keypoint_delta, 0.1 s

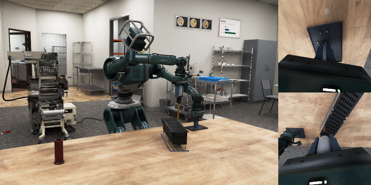R 255 230 1537, -1 100 0, -71 -1 -71, 35. L 418 486 1736, 0 100 0, -12 0 99, 11. Base. Camera 502, 0 14 99, 100 -2 0

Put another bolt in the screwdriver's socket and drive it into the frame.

R500499500475500476524501525 L500502500501500499500500499
